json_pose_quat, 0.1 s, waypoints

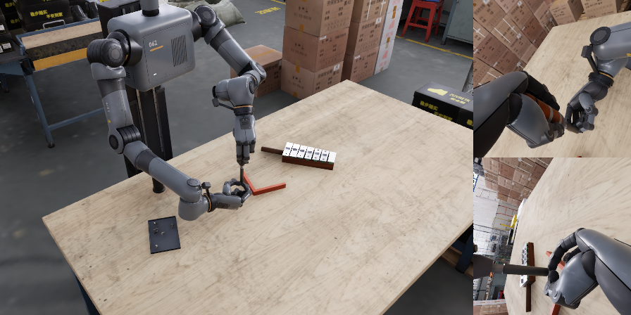R 546 -75 90, -31 95 8, 82 31 -47, 0, tips 18 40 107, 24 53 109, 6 45 66, -13 42 59. L 548 -83 214, -4 2 -100, -76 65 4, 21, tips 17 -27 123, 25 -63 125, 6 -65 124, -14 -43 56. Base. Camera 1245 -891 991, -53 60 -59, 75 66 -1
{"right": {"position": [0.546, -0.075, 0.090], "rotation": [0.683, -0.519, -0.436, -0.272], "gripper": 0.000, "thumb": [0.018, 0.040, 0.107], "index": [0.024, 0.053, 0.109], "middle": [0.006, 0.045, 0.066], "ring": [-0.013, 0.042, 0.059]}, "left": {"position": [0.548, -0.083, 0.214], "rotation": [0.014, 0.419, -0.908, -0.017], "gripper": 0.021, "thumb": [0.017, -0.027, 0.123], "index": [0.025, -0.063, 0.125], "middle": [0.006, -0.065, 0.124], "ring": [-0.014, -0.043, 0.056]}, "base": [0.000, 0.000, 0.000]}

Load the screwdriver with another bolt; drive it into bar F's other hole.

{"right": {"thumb": [0.020, 0.042, 0.106], "index": [0.025, 0.050, 0.106], "middle": [0.006, 0.044, 0.065]}, "left": {"position": [0.548, -0.082, 0.214], "rotation": [0.013, 0.419, -0.908, -0.017], "gripper": 0.006, "thumb": [0.020, -0.060, 0.110], "index": [0.025, -0.048, 0.120], "middle": [0.006, -0.050, 0.118], "ring": [-0.013, -0.042, 0.056]}}
